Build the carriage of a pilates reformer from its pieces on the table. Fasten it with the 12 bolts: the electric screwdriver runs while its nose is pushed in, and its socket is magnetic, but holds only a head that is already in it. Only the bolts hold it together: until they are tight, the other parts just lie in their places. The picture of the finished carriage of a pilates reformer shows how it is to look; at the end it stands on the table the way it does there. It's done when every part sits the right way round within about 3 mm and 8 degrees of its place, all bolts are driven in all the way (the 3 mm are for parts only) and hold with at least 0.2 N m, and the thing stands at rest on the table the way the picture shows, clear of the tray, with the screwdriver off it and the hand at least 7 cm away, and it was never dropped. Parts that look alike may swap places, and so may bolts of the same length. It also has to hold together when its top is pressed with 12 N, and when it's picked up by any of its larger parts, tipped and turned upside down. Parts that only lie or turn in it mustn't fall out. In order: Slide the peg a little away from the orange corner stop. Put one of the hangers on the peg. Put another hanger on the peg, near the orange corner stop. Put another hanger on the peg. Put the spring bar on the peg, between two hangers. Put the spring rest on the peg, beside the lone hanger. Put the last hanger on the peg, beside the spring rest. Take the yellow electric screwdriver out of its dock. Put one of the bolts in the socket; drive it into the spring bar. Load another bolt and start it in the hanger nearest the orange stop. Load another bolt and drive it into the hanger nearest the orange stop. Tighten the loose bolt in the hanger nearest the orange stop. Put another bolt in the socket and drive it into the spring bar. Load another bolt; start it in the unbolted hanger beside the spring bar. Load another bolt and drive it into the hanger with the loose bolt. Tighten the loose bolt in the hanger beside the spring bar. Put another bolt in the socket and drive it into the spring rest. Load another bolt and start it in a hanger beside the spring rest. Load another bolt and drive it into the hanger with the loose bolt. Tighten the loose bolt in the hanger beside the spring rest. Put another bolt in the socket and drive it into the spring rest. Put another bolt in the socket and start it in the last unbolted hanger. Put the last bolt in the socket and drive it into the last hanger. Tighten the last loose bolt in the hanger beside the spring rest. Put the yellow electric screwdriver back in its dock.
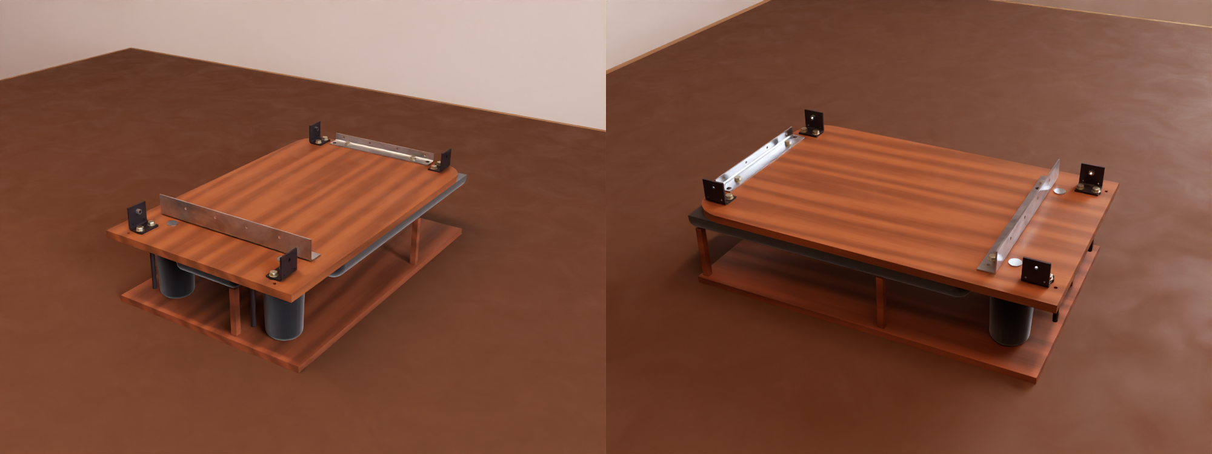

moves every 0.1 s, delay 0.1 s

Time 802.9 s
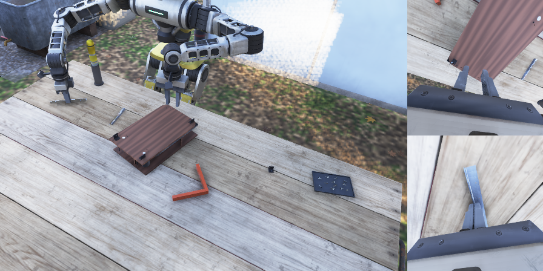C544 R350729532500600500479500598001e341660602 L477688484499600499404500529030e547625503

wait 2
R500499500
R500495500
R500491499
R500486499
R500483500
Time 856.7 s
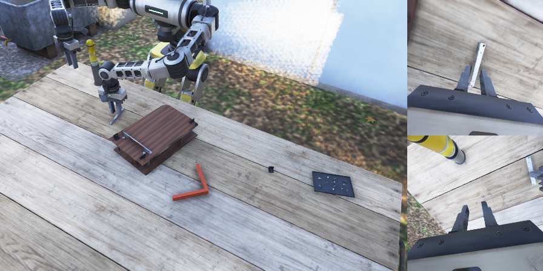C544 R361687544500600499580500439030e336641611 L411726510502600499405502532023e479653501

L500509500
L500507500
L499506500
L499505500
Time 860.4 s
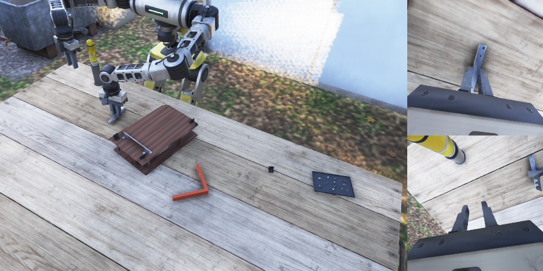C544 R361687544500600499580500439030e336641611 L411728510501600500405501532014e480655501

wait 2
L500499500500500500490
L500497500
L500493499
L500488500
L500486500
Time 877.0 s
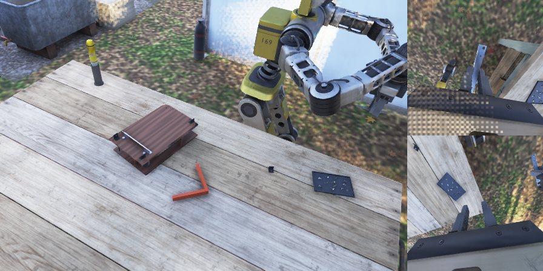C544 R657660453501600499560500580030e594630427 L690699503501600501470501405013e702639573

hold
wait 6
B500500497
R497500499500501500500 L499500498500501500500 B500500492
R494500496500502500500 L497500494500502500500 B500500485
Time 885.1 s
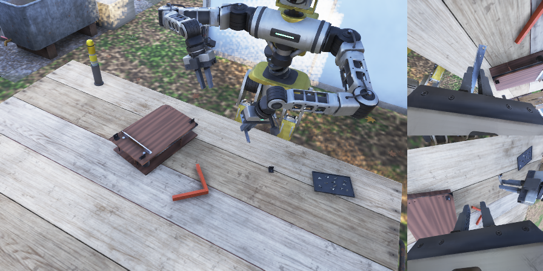C544 R513668485538585464580450466024e467638571 L547693459464588532411478461013e640650448

R522507490482495487500 L504491496524480504500
R523507489482495488500 L504491495525481503500
R523507489482495488500 L505491495525482503500
R523506489482496488496 L505490495526483502500
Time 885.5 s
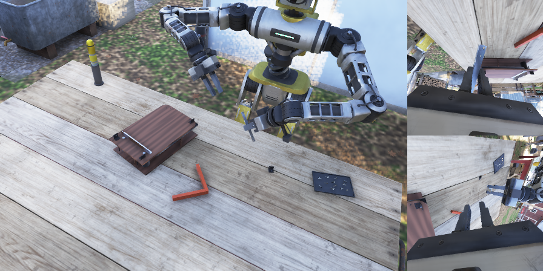C544 R523671480556565448570430488021e467642577 L549689458447570547429493430013e649656450

R522505489482497488500 L505490495527485501500
R521505490482497489500 L504490495528487501500
R521505490481497489500 L504490494529488500500
R521505491481498489497e506528497 L505490494530490499500
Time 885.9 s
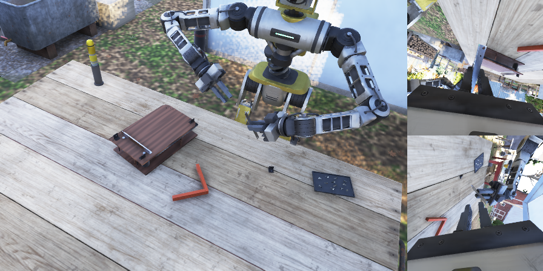C544 R532673476568538437557419512017e469650578 L551684455434546558446524419013e654661453

R520504490482499490507 L506490493530492499500
R518502490484499492500 L507490493530493499500
R517502490489499495500 L506489494531494498500
R516503489 L505489496531496498500
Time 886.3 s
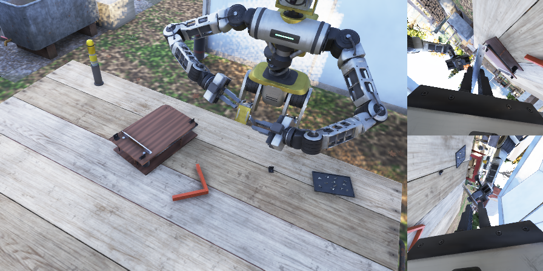C544 R541675472573512433544417534014e474665575 L554680453426519565456560433013e655667456

R515502488 L501489499529499499500
R514502488 L496489503525500499500
R511502489 L489491509516500499500
R508501492 L486494514
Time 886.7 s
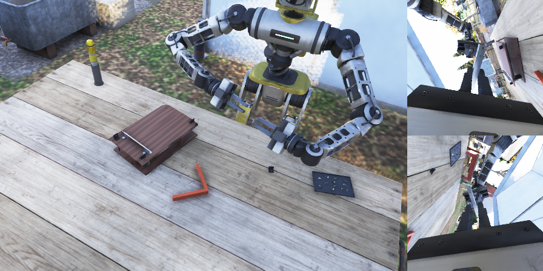C544 R547676467573510433544417536014e475667567 L553675453425493566459583461013e653671458

R505500496 L489498512
L495500505500500500500
hold
hold
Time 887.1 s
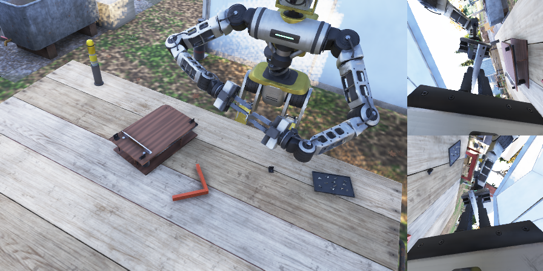C544 R549676465573510433544417536014e475667566 L549674456425492565459584464013e652672458

hold
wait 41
R501500499
R502500498
R504500497
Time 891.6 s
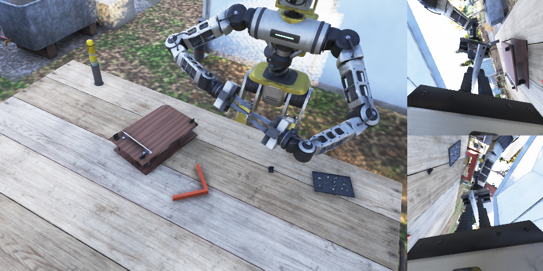C544 R550676465573510433544417536014e475667565 L550674456425492565459584463013e652672458

R506500495501501500500
R507500494
R507500495
R506501496
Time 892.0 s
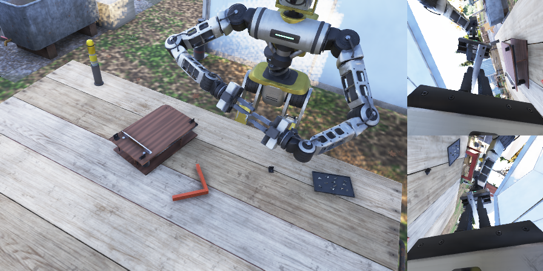C544 R552676463573510432544417535014e475667562 L550674456425492565459584463013e652672458

R505500495
R505501496
R504500497
R503500498
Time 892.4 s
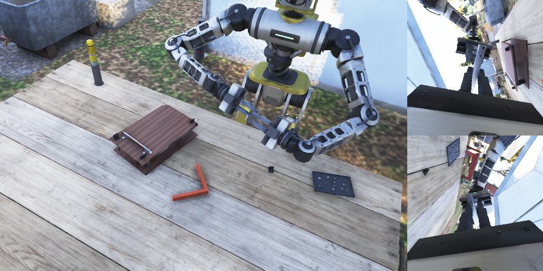C544 R555676461573510432544417535014e475666558 L550674456425492565459584463013e652672458

hold
hold
R500500500500500500486
hold
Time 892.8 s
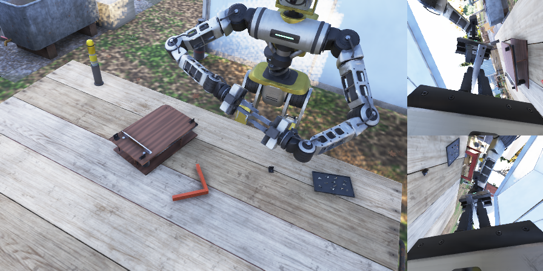C544 R555677460573510432544417535001e475666558 L550674456425492566459584464013e652672458

R500499500
hold
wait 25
L500501500499500499514
L500501500499500499510
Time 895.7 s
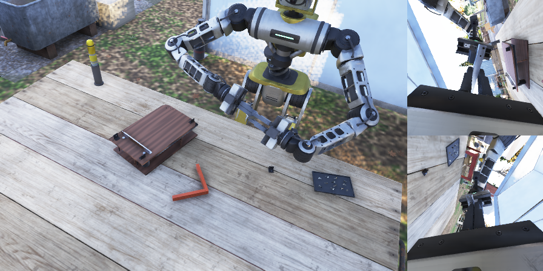C544 R555676460573510432544417535000e475666558 L550674456425492566459584464015e652672458

hold
hold
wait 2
L501500499
L506500494
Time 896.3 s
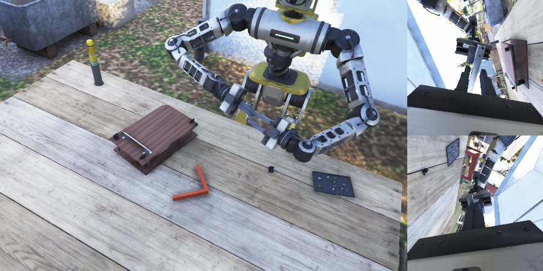C544 R555676460573510432544417535000e475666558 L550674456425492566459584463023e652671458

L512501489
L514502487
R499501501 L514502488
R492503505501500505500 L510505493494500501500
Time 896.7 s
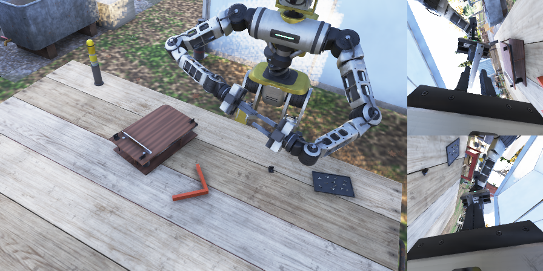C544 R555676460573510432544417535000e475666558 L555675452425493566459584463023e654670458

R484506510502499511500 L505509499486499501504
R473508514502498518500 L504513502478500501500
R465511518503496523500 L506517502472501501500
R463512520504495525500 L507519501470503500500
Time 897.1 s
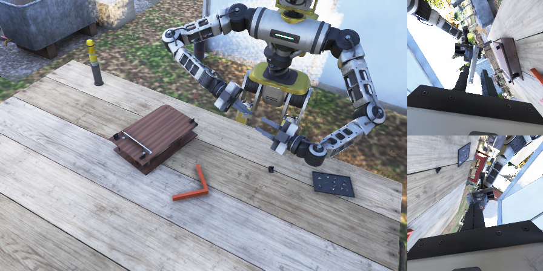C544 R546679465570527434559427534000e469652563 L557679451425508565458571444027e658667457

R464512521505494525500 L507519501470505500500
R464512522505493524500 L508517501470507500500
R463512523506492524500 L508517502471508500503
R463511523506491524500 L508518501471509500500
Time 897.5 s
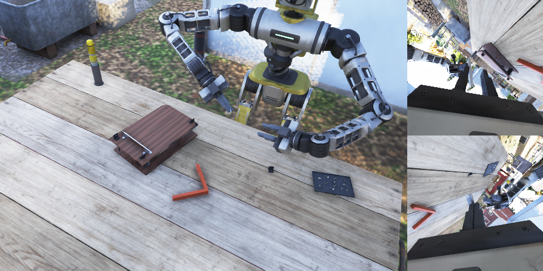C544 R532684473562552442577448536000e467643570 L560687452429534562454544423027e660664456

R462511523507490523500 L509520500472511499500
R462511523507489522500 L509519499472513498496
R462511522508488522500 L508518499473514498497
R462511522509487521500 L509517499474515497500
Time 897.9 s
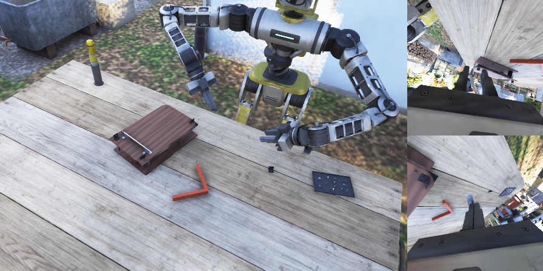C544 R513689485544579458586476545000e467638577 L565696452441563551438506421026e662659454

R462510521509486521500e500492500 L511517499475517496500
R462510523510486520500 L511517499476518495500e496494497
R463510524511486519500e500495499 L510517499477519494500
R462510524512485518500 L510517500478520493504
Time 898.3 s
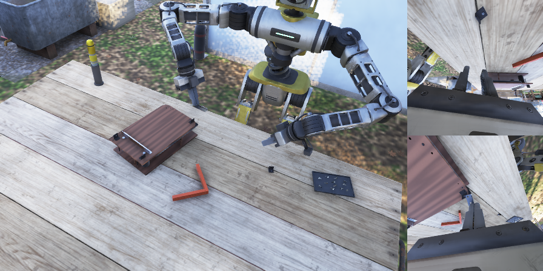C544 R498693493526593475581493558000e467636577 L569703451455581538422486439027e661656453

R462509522512485517500 L510515500479521493500
R469512519511488514500 L510517500481521491500
R477514514509491510500 L510515499481522490500
R487519508505494506500 L510514499482523489500
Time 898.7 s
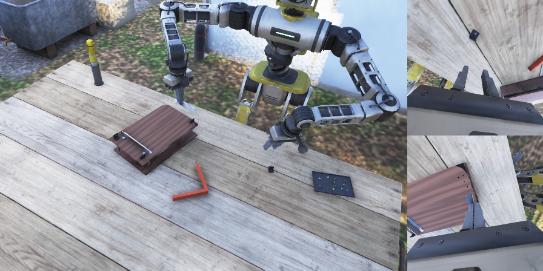C544 R481699504503600496567500574000e467635576 L574711451478596519404483476031e656653451

R496521503 L510513499485522489500
R500517500500500500500 L508511499488518490503
R501512500 L506508500492513492500
R501506500 L503504500496506496495
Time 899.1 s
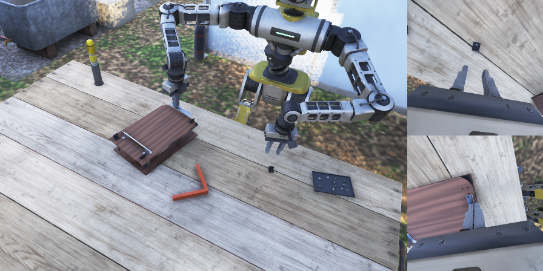C544 R479706505500600499564500577000e467637575 L577716450495600503400495506034e651652450

hold
L500500500500500500500
hold
hold
hold
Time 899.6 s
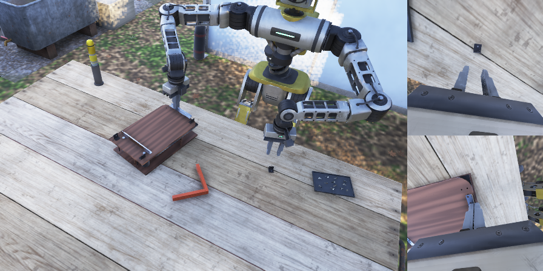C544 R479707505500600499565500576000e467637575 L578717450499600500401499512029e650652450

hold
hold
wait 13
R500501500
R500504500
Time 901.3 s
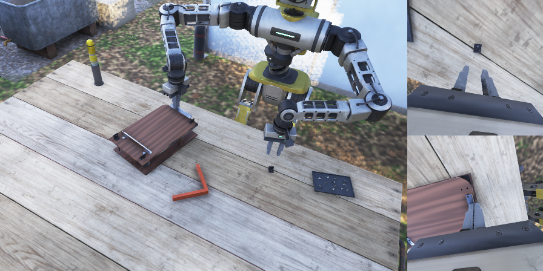C544 R479707505500600499565500576000e467637575 L578717450499600500401499512029e650652450

R500507499
R500507499
R500506500
R500504501
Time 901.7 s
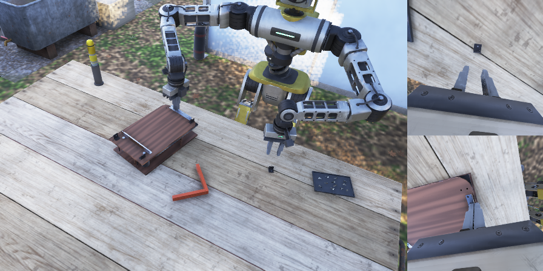C544 R479710505501600499565500576000e467638574 L578717450499600500401499512029e650652450

hold
R500503501
R500504501
R500505501
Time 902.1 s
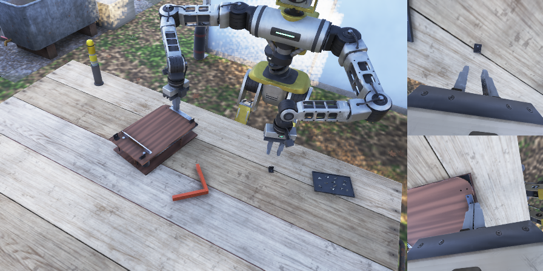C544 R479710505500600499565501576000e467638575 L578717450499600500401499512029e650652450

R500506501
hold
hold
hold
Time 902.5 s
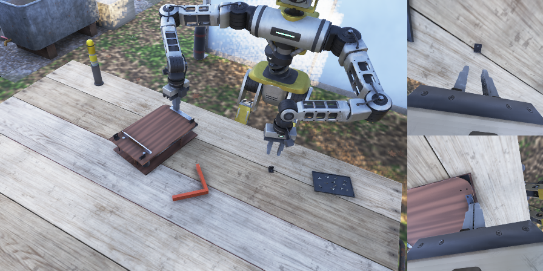C544 R479710505500600499565501576000e467638575 L578717450499600500401499512029e650652450

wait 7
R500505501
R500503501
R500502501
R500501501 L500500500
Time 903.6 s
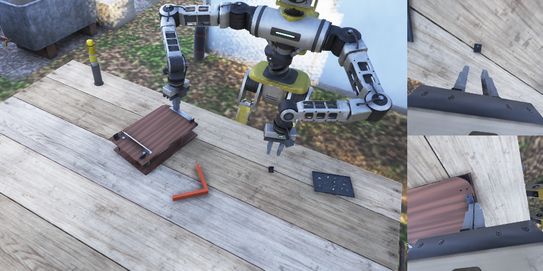C544 R479710505500600499565501576000e467638575 L578717450499600500401499512029e650652450

hold
R501502501
hold
R501503501
R500504501
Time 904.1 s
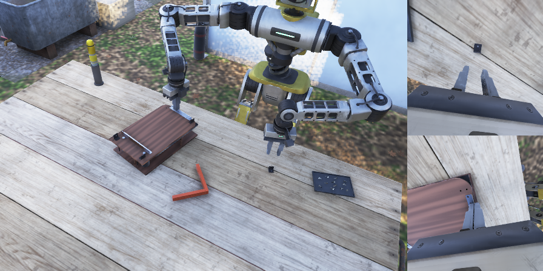C544 R479710505500600499565501576000e467638575 L578717450499600500401499512029e650652450

R500505500
R500505500
hold
hold
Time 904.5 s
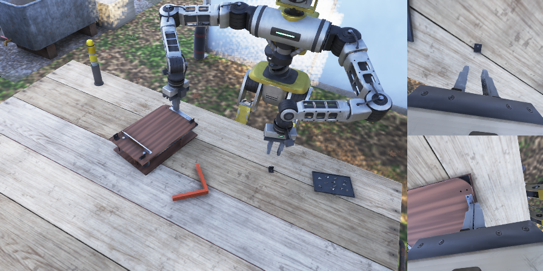C544 R479711505500600499564501576000e467638575 L578717450499600500401499512029e650652450

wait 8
R501505500500500500514
R501505500500500500510
hold
R500502500
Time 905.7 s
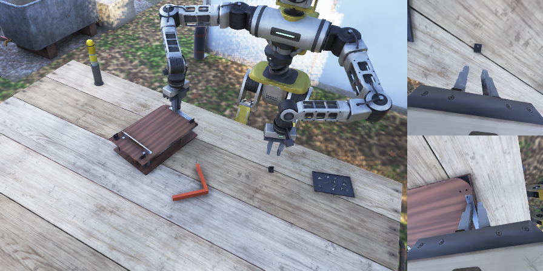C544 R479711505500600499564501576010e467639575 L578717450499600500401499512029e650652450

R500501501
R500499501
R500495501
R500491500
R500490500
